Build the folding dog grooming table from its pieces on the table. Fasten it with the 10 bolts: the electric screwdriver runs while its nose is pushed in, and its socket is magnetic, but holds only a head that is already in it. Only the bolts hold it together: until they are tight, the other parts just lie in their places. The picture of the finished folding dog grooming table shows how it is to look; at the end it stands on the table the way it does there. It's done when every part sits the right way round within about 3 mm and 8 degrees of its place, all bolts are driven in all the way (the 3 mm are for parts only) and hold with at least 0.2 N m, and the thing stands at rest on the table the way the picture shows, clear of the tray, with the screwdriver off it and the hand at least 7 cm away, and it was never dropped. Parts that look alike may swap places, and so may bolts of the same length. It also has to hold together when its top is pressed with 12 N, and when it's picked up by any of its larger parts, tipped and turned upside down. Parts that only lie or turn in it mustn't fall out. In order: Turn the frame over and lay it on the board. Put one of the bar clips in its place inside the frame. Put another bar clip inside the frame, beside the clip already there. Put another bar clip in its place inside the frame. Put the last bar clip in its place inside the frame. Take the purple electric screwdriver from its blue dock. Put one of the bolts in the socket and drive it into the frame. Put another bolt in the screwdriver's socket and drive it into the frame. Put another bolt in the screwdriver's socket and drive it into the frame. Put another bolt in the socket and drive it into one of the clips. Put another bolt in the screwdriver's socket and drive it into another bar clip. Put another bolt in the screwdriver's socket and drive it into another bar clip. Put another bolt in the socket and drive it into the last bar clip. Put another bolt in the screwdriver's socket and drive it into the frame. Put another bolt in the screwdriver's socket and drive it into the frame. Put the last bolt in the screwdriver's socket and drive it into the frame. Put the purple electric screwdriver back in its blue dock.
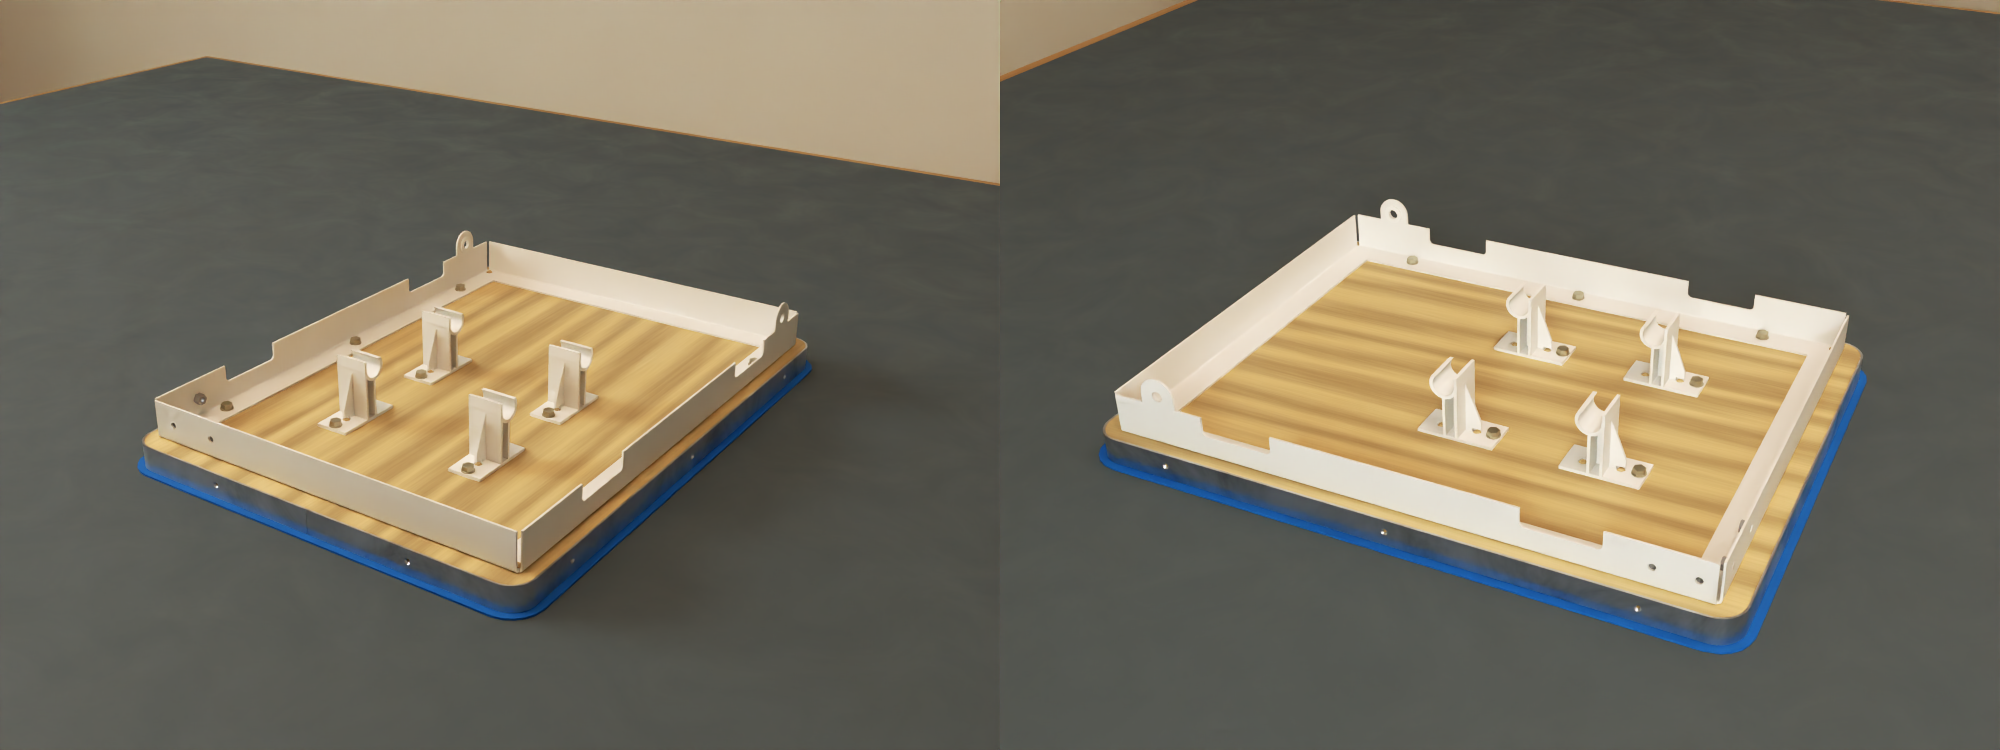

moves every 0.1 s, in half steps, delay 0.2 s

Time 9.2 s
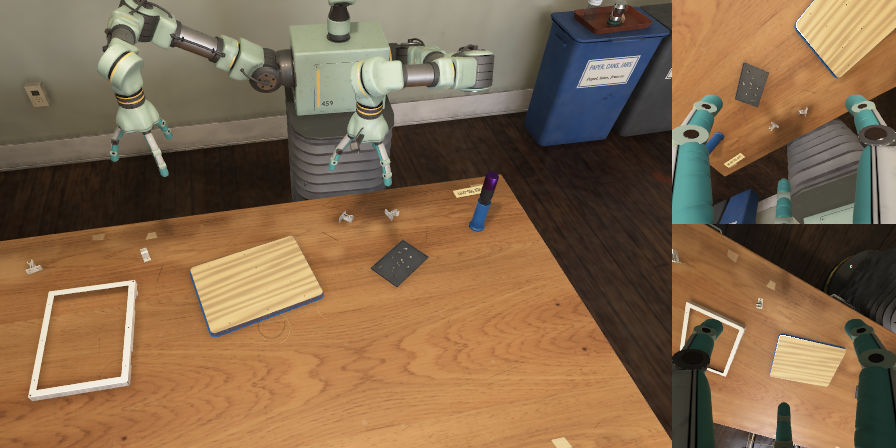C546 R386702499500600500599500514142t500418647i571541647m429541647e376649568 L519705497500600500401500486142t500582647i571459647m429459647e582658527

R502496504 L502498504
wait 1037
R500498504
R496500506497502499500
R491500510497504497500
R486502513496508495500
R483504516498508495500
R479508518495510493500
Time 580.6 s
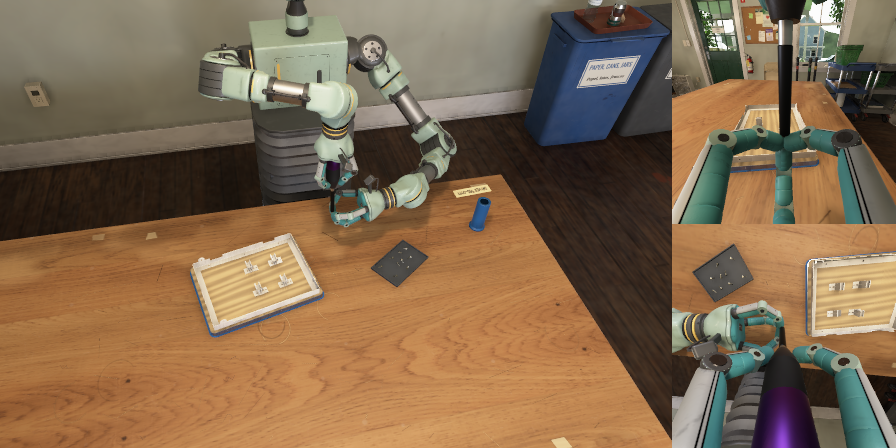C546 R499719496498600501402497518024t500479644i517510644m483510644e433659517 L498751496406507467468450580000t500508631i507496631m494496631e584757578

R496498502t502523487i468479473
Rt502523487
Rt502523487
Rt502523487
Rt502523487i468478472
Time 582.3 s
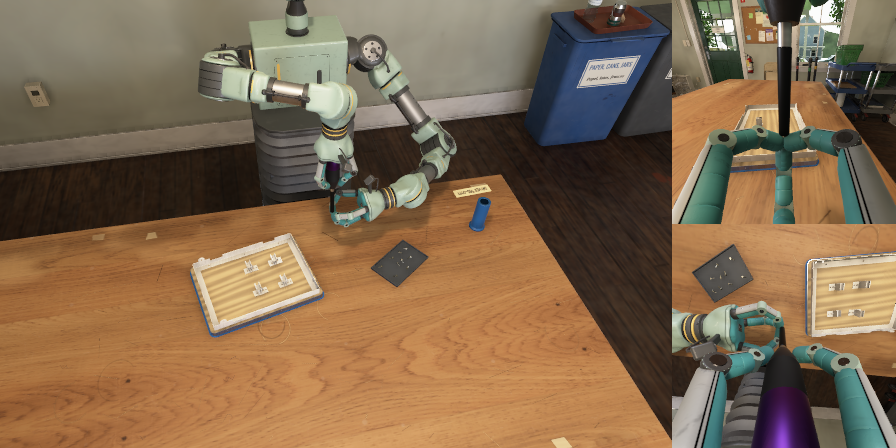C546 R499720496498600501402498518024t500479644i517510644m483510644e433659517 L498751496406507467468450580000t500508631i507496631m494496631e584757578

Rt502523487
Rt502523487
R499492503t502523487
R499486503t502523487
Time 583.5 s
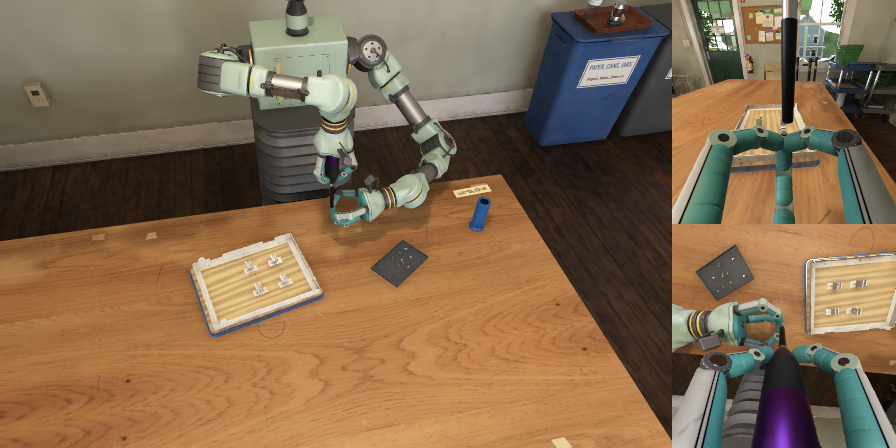C546 R499715497498600501402498518024t500479644i517510644m483510644e432657518 L498751496406507467468450580000t500508631i507496631m494496631e584757578

Rt502523487
Rt502523487
Rt502523487
Rt502523487
Rt502523487
Rt502523487
Rt502523487
Rt502523487
Rt502523487
Rt502523487
Rt502523487
Rt502523487
Rt502523487
Rt502523487
Rt502523487
Rt502523487
Rt502523487
Rt502523487
Rt502523487
Rt502523487
Rt502523487
Rt502523487
Rt502523487
Rt502523487
Rt502523487
Rt502523487
Rt502523487
Rt502523487
Rt502523487
Rt502523487
Rt502523487
Rt502523487
Rt502523487
Rt502523487
Rt502523487
Rt502523487
Rt502523487
Rt502523487
Rt502523487
Rt502523487
Rt502523487
Rt502523487
Rt502523487
Rt502523487
Rt502523487
Rt502523487
Rt502523487
Rt502523487
Rt502523487
Rt502523487
Rt502523487
Rt502523487
Rt502523487
Rt502523487
Rt502523487
Rt502523487
Rt502523487
Rt502523487
Rt502523487
Rt502523487i468478472
Rt502523487
Rt502523487
Rt502523487
Rt502523487
Rt502523487
Rt502523487
Rt502523487
Rt502523487
Rt502523487
Rt502523487
Rt502523487
Rt502523487
Rt502523487
Rt502523487
Rt502523487
Rt502523487
Rt502523487
Rt502523487
Rt502523487
Rt502523487
Rt502523487
Rt502523487
Rt502523487
Rt502523487
Rt502523487
Rt502523487
Rt502523487
Rt502523487
Rt502523487
Rt502523487
Rt502523487
R497500499t502523487
R499506494t502523487
R499510492t502523487
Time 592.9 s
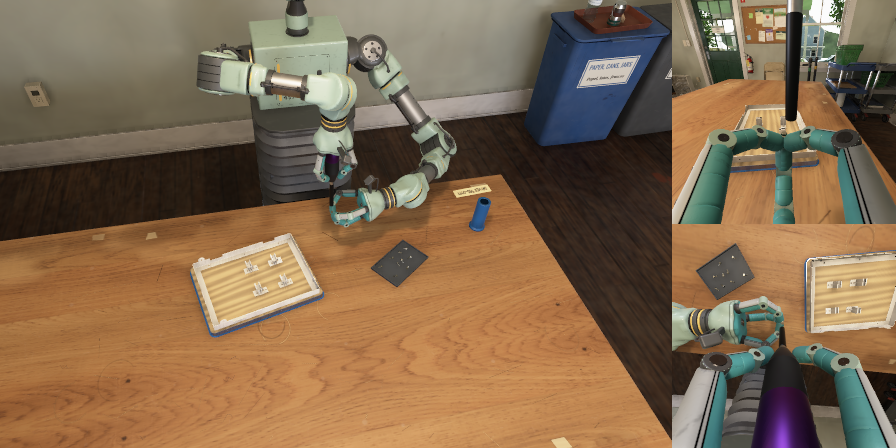C546 R498715497498600501402498518024t500479644i517509644m483510644e432656518 L498751496406507467468450580000t500508631i507496631m494496631e584757578

R499510494t502523487
R497508499t502523487
R496512502t502523487
R495510502t502523487
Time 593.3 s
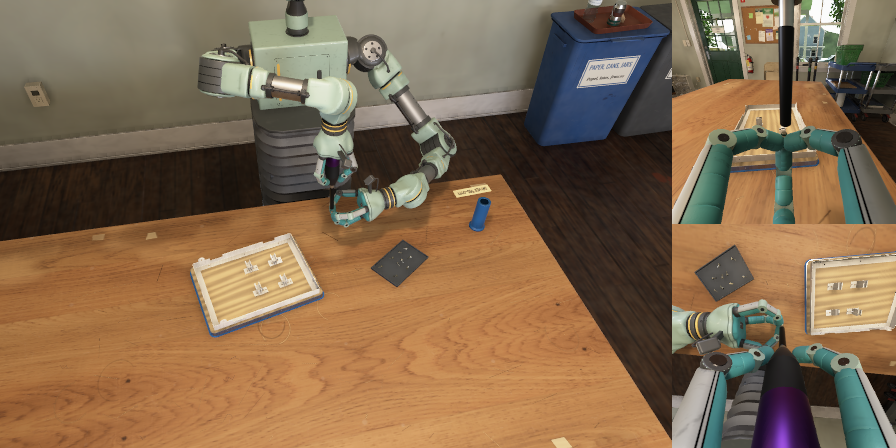C546 R499717496498600501402498518024t500479644i517509644m483510644e433658518 L498751496406507467468450580000t500508631i507496631m494496631e584757578

Rt502523487
Rt502523487
Rt502523487i468479472
Rt502523487
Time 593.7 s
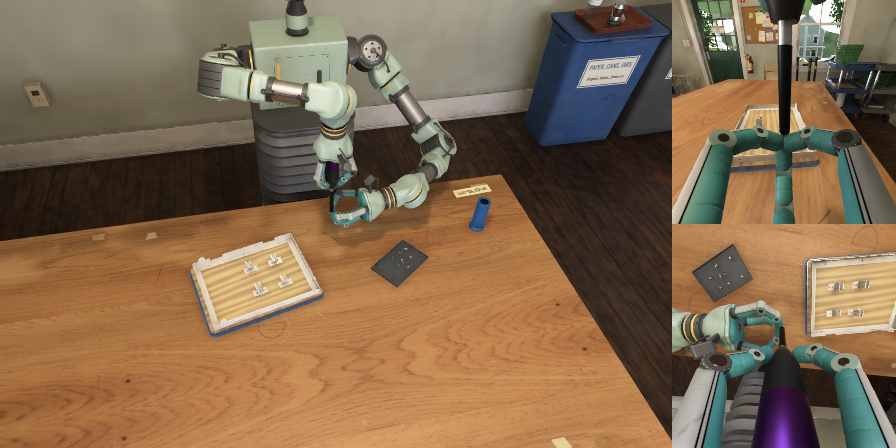C546 R498719496498600501402498518024t500479644i517509644m483510644e432659517 L498751496406507467468450580000t500508631i507496631m494496631e584757578

Rt502523487
Rt502523487
Rt502523487
Rt502523487
Rt502523487
Rt502523487
Rt502523487
Rt502523487
Rt502523487
Rt502523487
Rt502523487
R499494503t502523487
Rt502523487i468478472
R499496503t502523487
Rt502523487
Rt502523487
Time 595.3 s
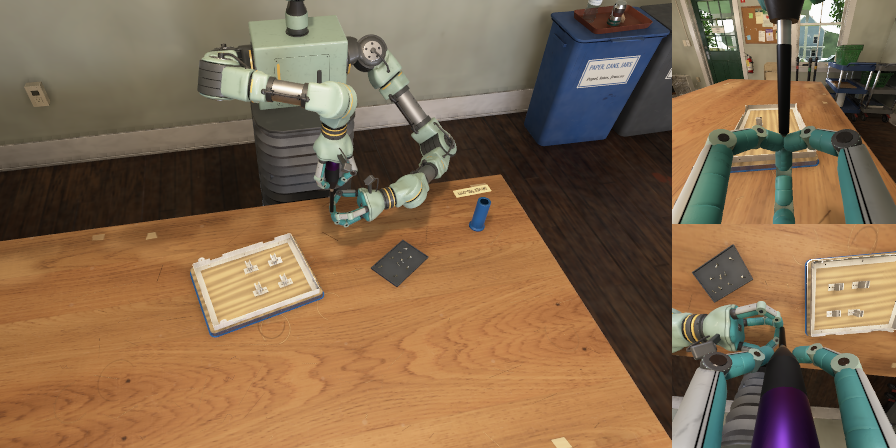C546 R499719496498600501402498518024t500479644i517510644m483510644e433659517 L498751496406507467468450580000t500508631i507496631m494496631e584757578

Rt502523487
Rt502523487
Rt502523487
Rt502523487
Rt502523487
Rt502523487
Rt502523487
Rt502523487
Rt502523487
Rt502523487
Rt502523487
Rt502523487
Rt502523487
Rt502523487
R497494503t502523487
Rt502523487
R497496503t502523487
R497498503t502523487
Rt502523487
Rt502523487
Rt502523487
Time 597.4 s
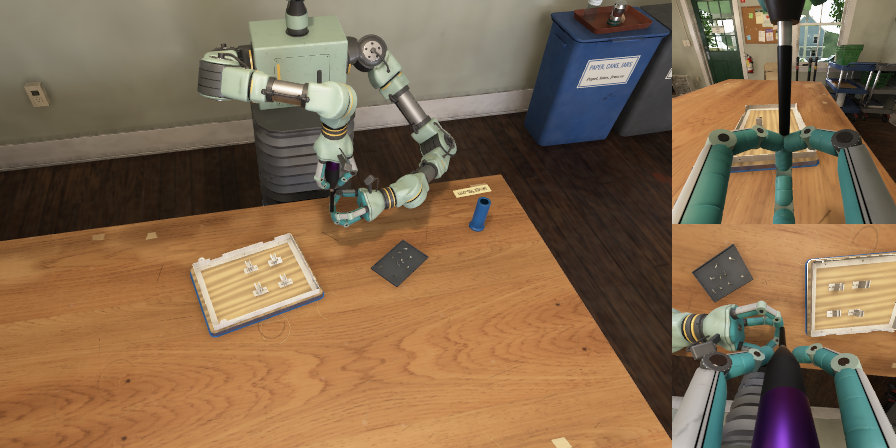C546 R499719496498600501402498518024t500479644i517510644m483509644e433659517 L498751496406507467468450580000t500508631i507496631m494496631e584757578

Rt502523487
Rt502523487
Rt502523487
Rt502523487
Rt502523487
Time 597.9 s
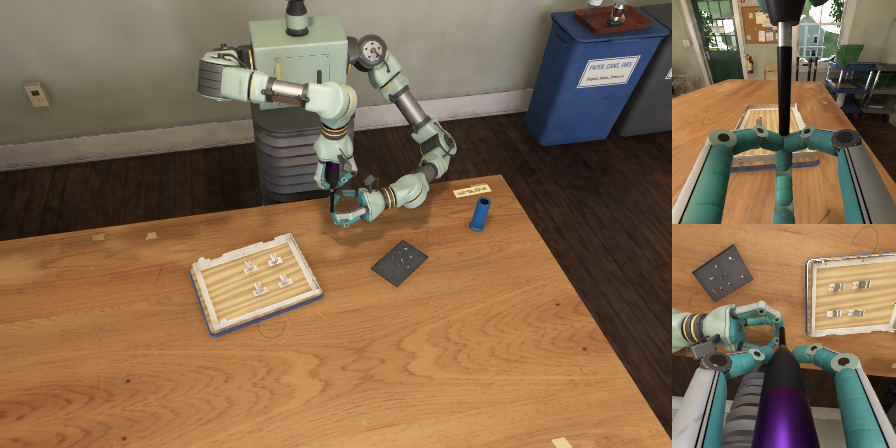C546 R499720496498600501402498518024t500479644i517510644m483509644e432659517 L498751496406507467468450580000t500508631i507496631m494496631e584757578

Rt502523487
Rt502523487
Rt502523487
Rt502523487
R497496503t502523487
Rt502523487
R497498503t502523487
Rt502523487
Rt502523487
R497498503t502523488m525488484
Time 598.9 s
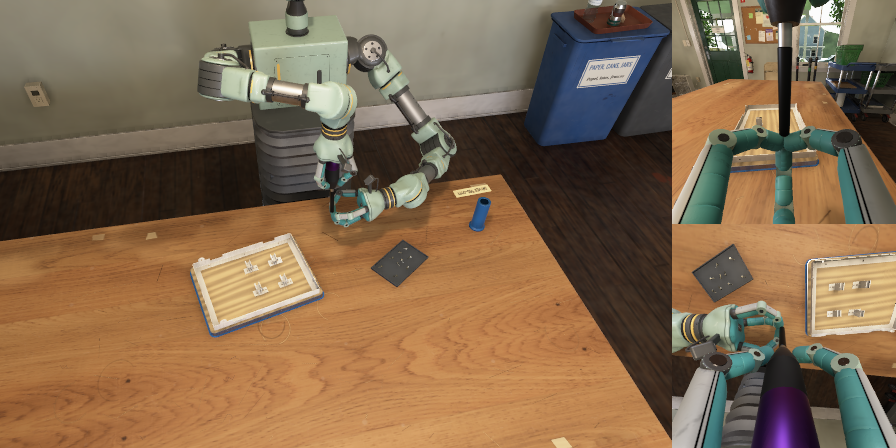C546 R499720496498600501402498518024t500479644i517510644m483509644e432659517 L498751496406507467468450580000t500508631i507496631m494496631e584757578

R497494503t502523487
R496490502t502523487
R496484502t502523487
R497480503t502523487
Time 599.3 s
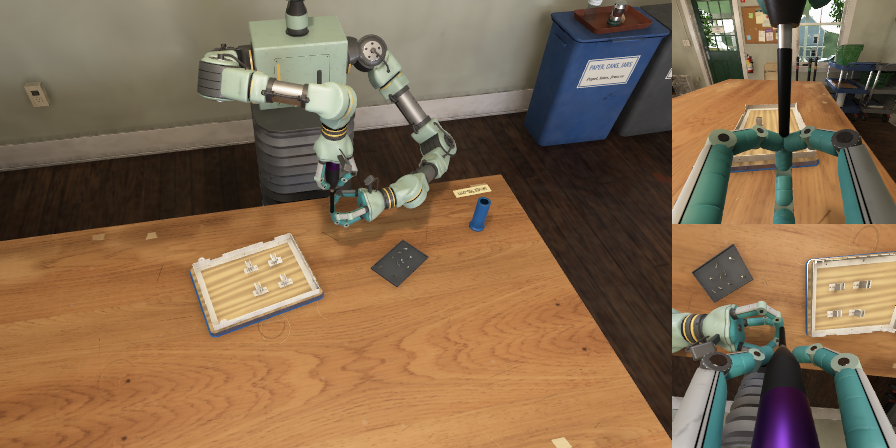C546 R499720496498600500402498518024t500479644i517509644m483509644e432659517 L498751496406507467468450580000t500508631i507496631m494496631e584757578

R497478503t502523488 Li496502498
R498478505t502523487
R496480506t502523487 Lt500497499m503502498
R496498502t502523487 Lt500496498i495503496m504503497
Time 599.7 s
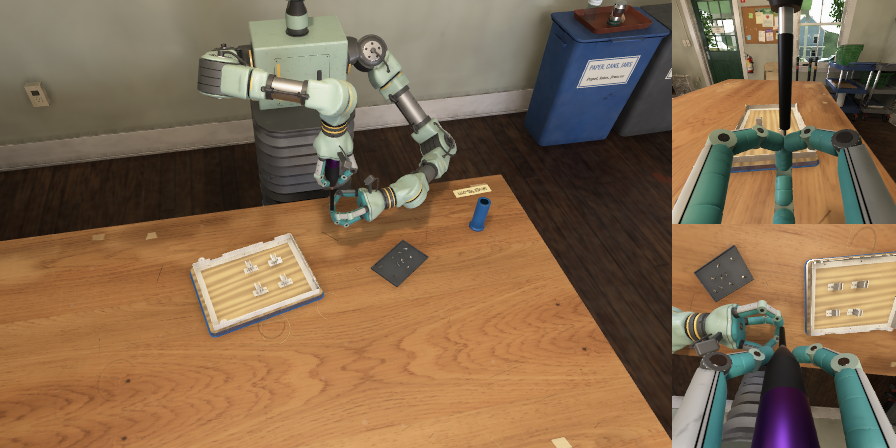C546 R499717496498600501402498518024t500479644i517509644m483510644e432658517 L498751496406507467468450580000t500508631i507496631m494496631e584757578

Rt502523487 Li494503496m505503497
Rt502523487 Lt500495497i493504495m506503496
Rt502523487 Li494503496
Rt502523487 Li494503496
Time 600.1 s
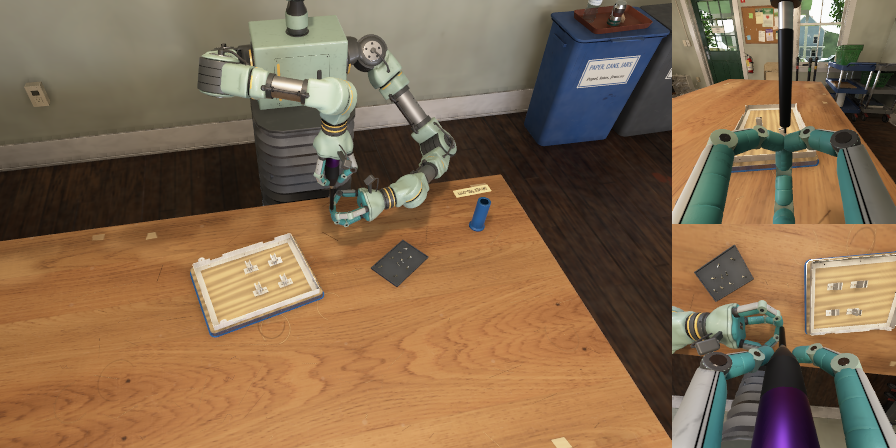C546 R499717496498600501402498518024t500479644i517509644m483510644e433658518 L498751496406507467468450580000t500507632i507497631m494497631e584757578

Rt502523487
Rt502523487
Rt502523487
Rt502523487
Rt502523487
Rt502523487
Rt502523487
Rt502523487
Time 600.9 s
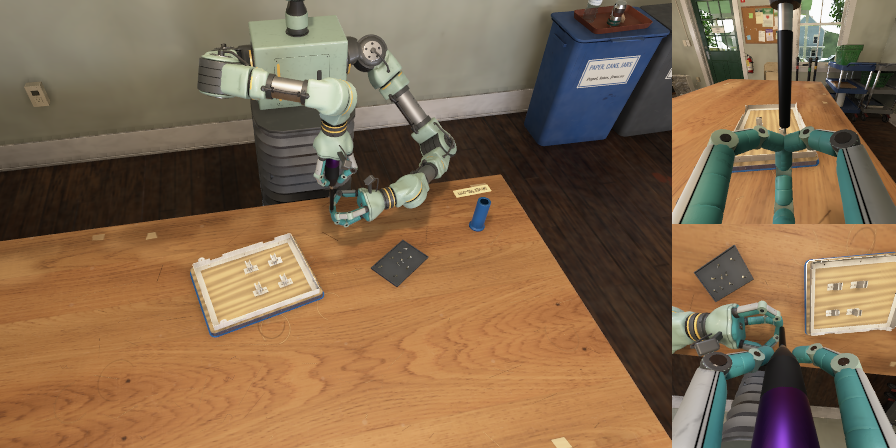C546 R499717496498600501402498518024t500479644i517509644m483510644e433658518 L498751496406507467468450580000t500507632i506497631m494496631e584757578

Rt502523487
Rt502523487
Rt502523487
Rt502523487
Rt502523487
Rt502523487
Rt502523487
Rt502523487
Rt502523487
Rt502523487
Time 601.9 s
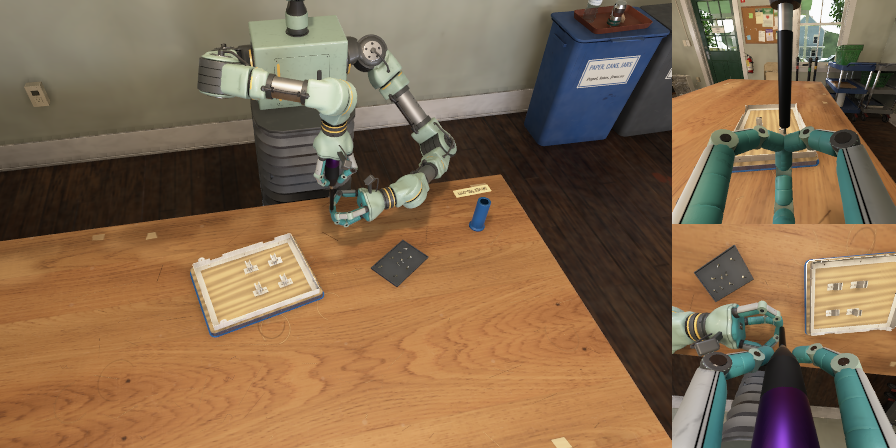C546 R499717496498600501402498518024t500479644i517509644m483510644e433658518 L498751496406507467468450580000t500507632i506497631m494496631e584757578

Rt502523487
Rt502523487
Rt502523487
Rt502523487
Rt502523487
Rt502523487
Rt502523487
Rt502523487
Rt502523487
Rt502523487
Rt502523487
Rt502523487
Rt502523487
Rt502523487
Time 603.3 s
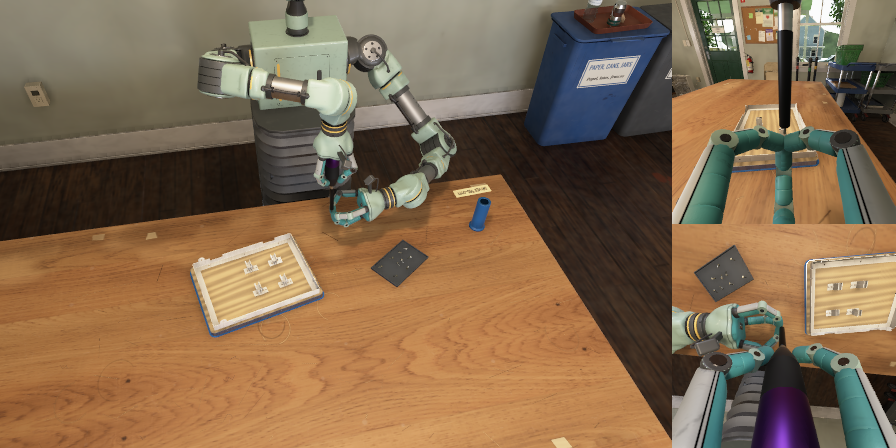C546 R499717496498600501402498518024t500479644i517509644m483510644e433658518 L498751496406507467468450580000t500507632i506497631m494496631e584757578

Rt502523487
Rt502523487
Rt502523487
Rt502523487
Rt502523487
Rt502523487
Rt502523487
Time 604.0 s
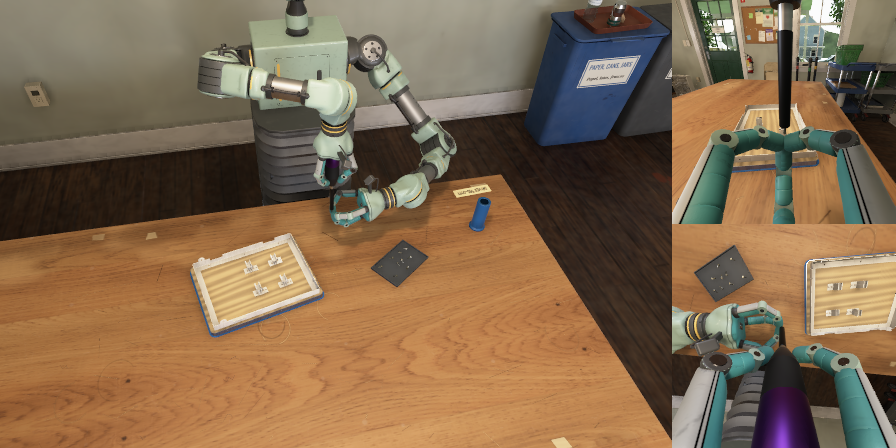C546 R499717496498600501402498518024t500479644i517509644m483510644e433658518 L498751496406507467468450580000t500507632i506497631m494496631e584757578

Rt502523487
Rt502523487
Rt502523487
Rt502523487
Rt502523487
Rt502523487
Rt502523487
Rt502523487m525487484
Rt502523487
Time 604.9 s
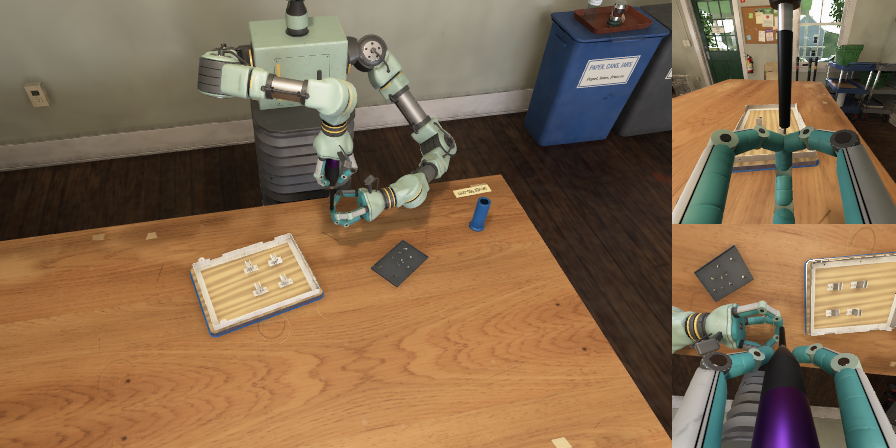C546 R499717496498600501402498518024t500479644i517509644m483510644e433658518 L498751496406507467468450580000t500507632i506497631m494496631e584757578

Rt502523487
R497494503t502523487 Lt500496498m505503497
R497490503t502523487 L503498503i495502497
R497484503t502523487 L511498506i494503496
R483484501t502523487 L529500511502500499500t500497498i496502497m504503497
R462488497t502523487 L547502517505500498500t500500499i498501499m501501499
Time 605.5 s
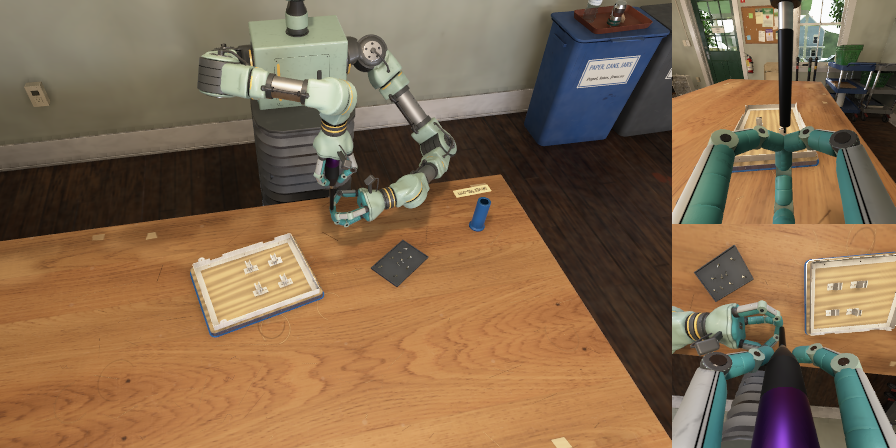C546 R499717496498600501402498518024t500479644i517509644m483509644e433658518 L499751496406507467468450580000t500507632i506497632m494496631e584757578

R427502488t502523487 L560506513528496494500t500506501i505497501m495497501
R398516481t502523487 L565512500558492488500t500507501i506496501m494497502
R378528477500502500500t502523487 L559514485582486484500m495497501
R369534475t502523487 L551514473592478481500
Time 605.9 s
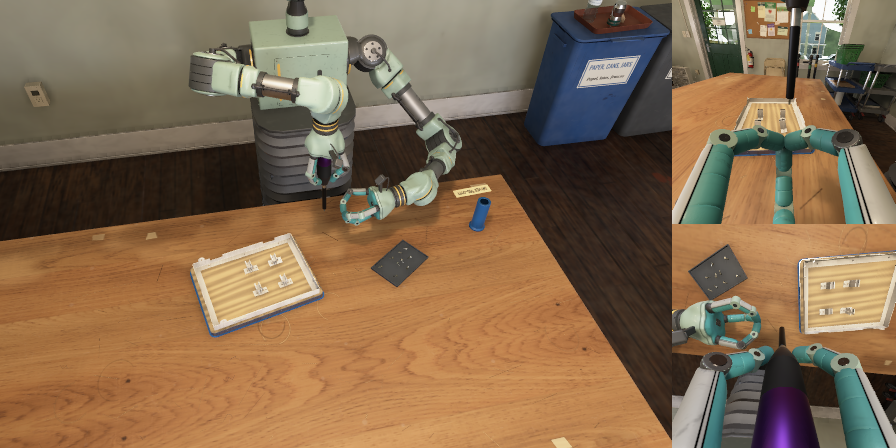C546 R491716495498600500402498518024t500479644i517509644m483509644e428657518 L507753498407512467466444575003t500510632i508496632m492495632e588755582

R370532476t502523487 L542514471593472479500
R370528478t502523487 L537512471592466477500
R373526479t502523487 L535512469590460476500
R373528479t502523487 L535510469585454476500
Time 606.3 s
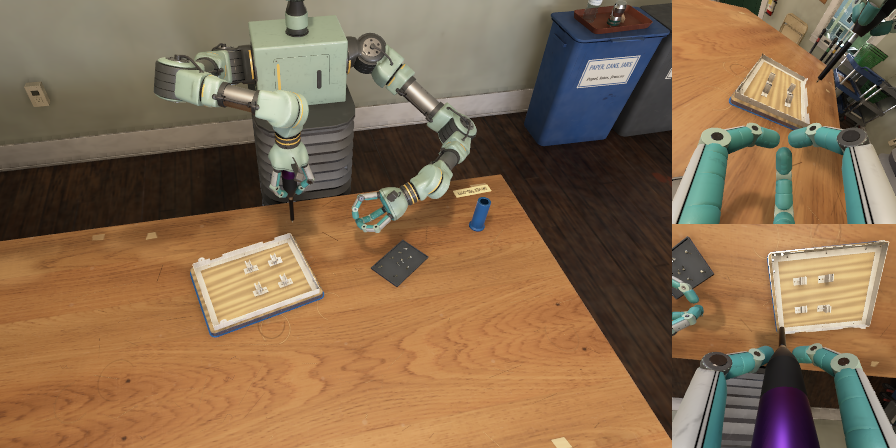C546 R469722490498600501402498519024t500479644i517509644m483509644e408660516 L516757493413539469452418531012t500514633i512493633m488493632e596740577

R373532479500502500500t502523487 L535512469583448475500
R374532477t502523487 L535514471578442474500
R375532479t502523487 L534516472575438471500
R377530478t502523487 L533516470570434469500
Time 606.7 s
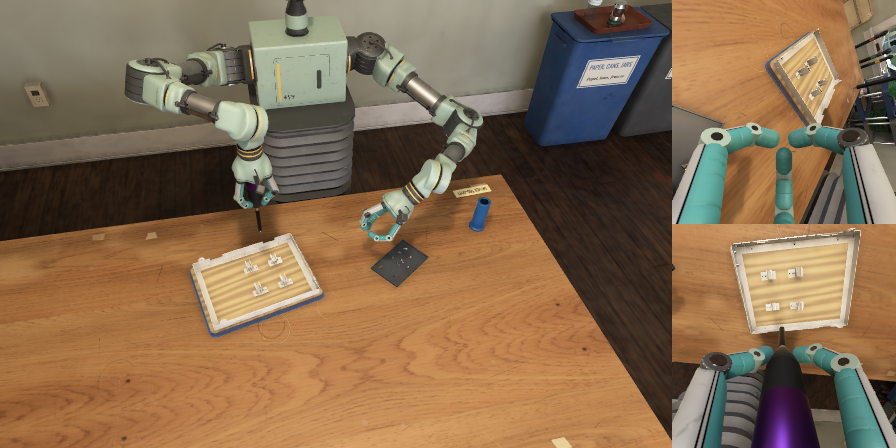C546 R448728485498600500402498519024t500479644i517509644m483509644e389664520 L523760488428565475440424474012t500514633i512493633m488493632e596726568

R377532480t502523487 L533514470565430469500
R380534481t502523487 L533514470560426467500
R397542484t502523487m525488484 L531516471555422465500
R420552487499502503500t502523487 L532516468549420463500
